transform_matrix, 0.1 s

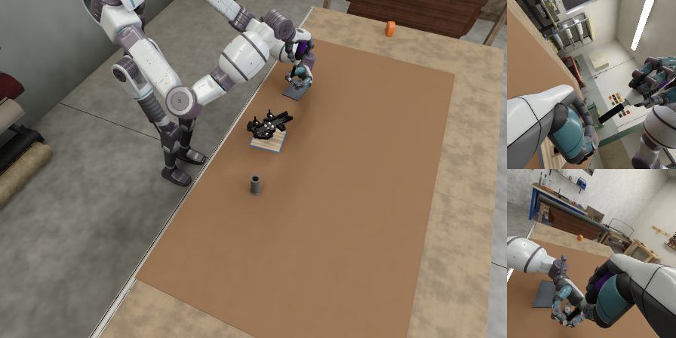R 729 66 1107, 1 10 -99, 54 84 9, 25, tips 22 37 152, 33 82 154, 9 83 153. L 706 56 971, -48 -86 17, -87 49 3, 0, tips 24 -50 133, 28 -67 136, 9 -56 79. Base. Camera 1094 -1167 2033, -25 54 -80, 91 42 0
right matrix: -0.844 0.537 0.015 0.729 0.535 0.839 0.101 0.066 0.042 0.093 -0.995 1.107; gripper: 0.025; thumb: 0.022 0.037 0.152; index: 0.033 0.082 0.154; middle: 0.009 0.083 0.153
left matrix: 0.114 -0.870 -0.480 0.706 0.136 0.492 -0.860 0.056 0.984 0.033 0.175 0.971; gripper: 0.000; thumb: 0.024 -0.050 0.133; index: 0.028 -0.067 0.136; middle: 0.009 -0.056 0.079
base: 0.000 0.000 0.000

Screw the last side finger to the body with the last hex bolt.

right matrix: -0.845 0.533 0.051 0.723 0.534 0.836 0.127 0.060 0.025 0.134 -0.991 1.107; gripper: 0.010; thumb: 0.024 0.059 0.145; index: 0.031 0.071 0.151; middle: 0.009 0.071 0.149
left matrix: 0.114 -0.870 -0.480 0.706 0.136 0.492 -0.860 0.056 0.984 0.033 0.174 0.971; thumb: 0.025 -0.057 0.130; index: 0.030 -0.056 0.128; middle: 0.009 -0.056 0.078
